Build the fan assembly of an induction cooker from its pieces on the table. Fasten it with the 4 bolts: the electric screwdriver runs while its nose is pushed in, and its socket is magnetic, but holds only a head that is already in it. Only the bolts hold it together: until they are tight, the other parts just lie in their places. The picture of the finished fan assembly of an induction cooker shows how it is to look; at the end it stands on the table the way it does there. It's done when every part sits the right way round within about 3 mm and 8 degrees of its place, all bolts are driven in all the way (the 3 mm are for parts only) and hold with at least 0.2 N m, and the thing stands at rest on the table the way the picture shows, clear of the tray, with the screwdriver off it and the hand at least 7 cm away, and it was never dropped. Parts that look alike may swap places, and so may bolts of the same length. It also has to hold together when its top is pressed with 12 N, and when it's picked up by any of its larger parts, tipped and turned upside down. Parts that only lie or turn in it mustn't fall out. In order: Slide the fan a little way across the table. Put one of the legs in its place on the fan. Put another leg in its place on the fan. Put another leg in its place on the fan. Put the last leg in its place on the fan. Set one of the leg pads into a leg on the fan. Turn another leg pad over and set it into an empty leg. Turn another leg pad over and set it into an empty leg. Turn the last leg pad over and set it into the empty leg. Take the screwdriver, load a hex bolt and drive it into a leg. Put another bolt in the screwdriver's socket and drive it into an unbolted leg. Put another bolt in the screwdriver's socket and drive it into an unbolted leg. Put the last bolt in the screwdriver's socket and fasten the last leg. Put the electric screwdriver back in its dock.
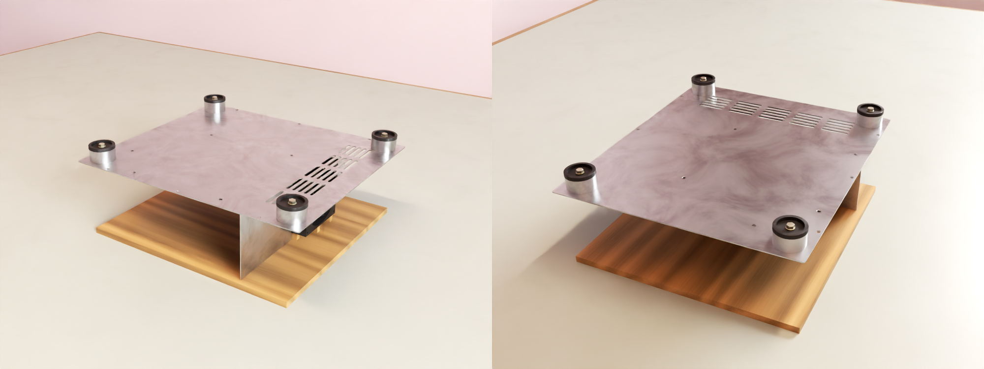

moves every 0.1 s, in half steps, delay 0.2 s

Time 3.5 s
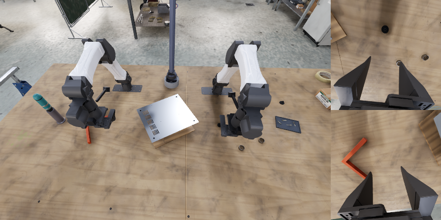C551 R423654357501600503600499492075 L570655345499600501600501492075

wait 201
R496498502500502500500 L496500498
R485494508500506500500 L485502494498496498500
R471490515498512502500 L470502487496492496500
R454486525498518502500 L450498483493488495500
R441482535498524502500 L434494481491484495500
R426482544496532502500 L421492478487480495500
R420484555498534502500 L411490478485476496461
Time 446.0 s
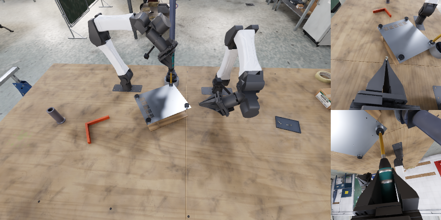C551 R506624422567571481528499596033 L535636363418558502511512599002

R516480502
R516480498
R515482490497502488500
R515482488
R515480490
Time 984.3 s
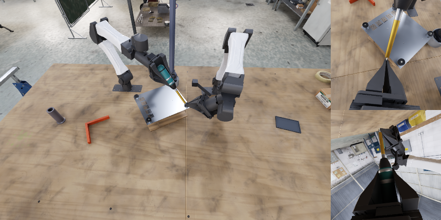C551 R504613377567511426573473563033 L520641368432571520538511592001

R510462501517528472500 L489478505
R512462501517526472500
R512456501511520473500 L490482503499500508500
R510446501501510474500 L494490501498500504500
R510436501493504475500 L498496498498500500500
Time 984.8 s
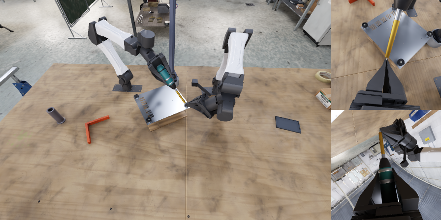C551 R503613377549519415581454536033 L520641368433571520538510592002

R510426499489500475500 L504504496498500498500
R510420499487500473500 L506506495498500496500
L504506496
hold
hold
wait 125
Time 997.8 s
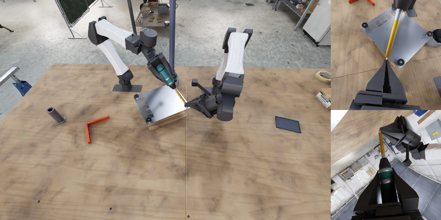C551 R502613377546519413582452532033 L521641367433571520538511592002

hold
hold
hold
hold
hold
L504508496
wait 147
R510426497487500475500
R510440497490500479500 L502504500500500498500
R510450499492500481500 L500502500500500500514
L502502500500500500509
L506500497
L512496497500500498500
R508448497 L521486492
L532470484500498502500
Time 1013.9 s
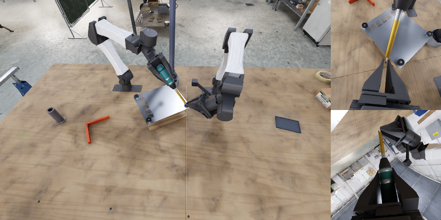C551 R503613377546520413582452532033 L521640368433571520538510592011

R504448500490500483500 L540458480498494504500
R492448501491500487500 L542458481499490506500
R478446504491500491500 L542466483499484510500
R467446510492498499500 L543474487499478512500
R457444511492498505500 L545478491500472516500
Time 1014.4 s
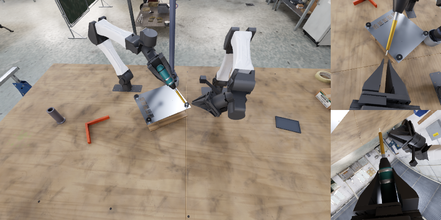C551 R501614377545521413583454532033 L529634364430570517534511594011

R447442512495496511500 L549480493500468518500
R441440514496496515500 L553482490500466518500
R437440517496494517500 L553484490498466518500
R436442519498492516500 L551486490498468518500
R434442519500492518500 L549488489496468519500
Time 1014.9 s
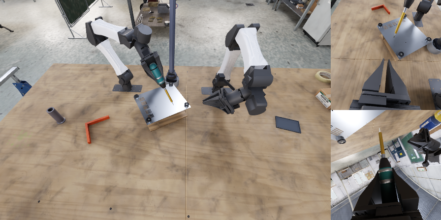C551 R488615382542536417590472534033 L541630361421561499509513599011

R434446519502492518500 L545488489496470517500
R432452522504490518500 L543490491496472515500
R432458522504490516500 L540492494496476515500
R436462519506490513500 L536494494497478512500
R441464514505490511500 L530492497497482510500
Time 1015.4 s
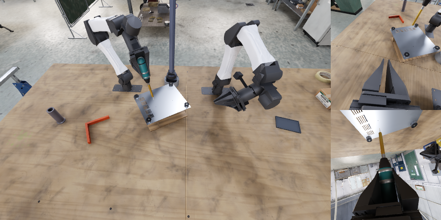C551 R470614389537557427591493540033 L553628359416550478484515597011

R449468514503492506500 L524492497497486508500
R461480510500492502500 L518494498497488508500
R473496507498494500500 L514496496497490506500
R484502502494496499500 L510494497
R495500494489496495500 L508494497498494504500
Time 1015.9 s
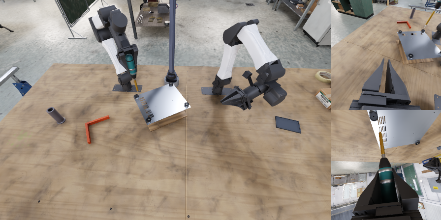C551 R456615396533571438588499547033 L559627358416544467471515595011

R503494488 L508494499
R508488483487500491500
R510486481 L502496500
R508482483
hold
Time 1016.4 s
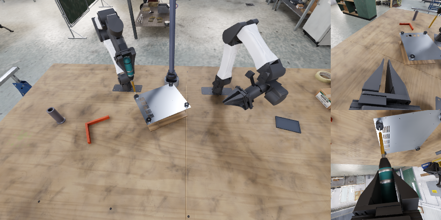C551 R454619397533572439588500548033 L560627358417543465468515594011

hold
hold
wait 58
R510480485
R513486487487498493500
R513490487
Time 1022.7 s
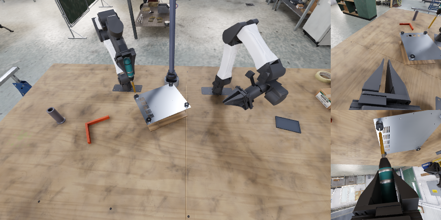C551 R454619397533572439588500548033 L560627358417543465468515594011

R514488484487498491500
R514484484487498491500
hold
hold
R508478483487502491500
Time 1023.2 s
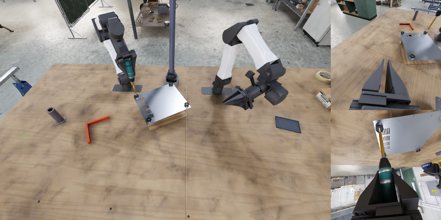C551 R454621397534572440587500549033 L560627358417543465468515594011

R508478481
R508480481489502493500
R510480483
R512480485489500493500
R514478484489498493500
R515478486
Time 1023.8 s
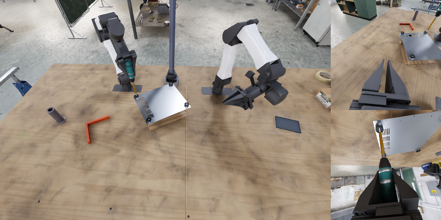C551 R454622397534572440588500548033 L560627358417543465468515594011

R512478485
R510478483489500493500
R506478481489502493500
R506478481
hold
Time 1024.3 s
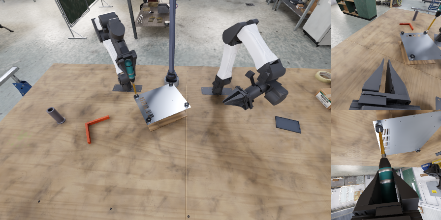C551 R454622397534572440587500549033 L560627358417543465468515594011

R510478483
R512480485489498493500
R515480486
R512480485
R508482483
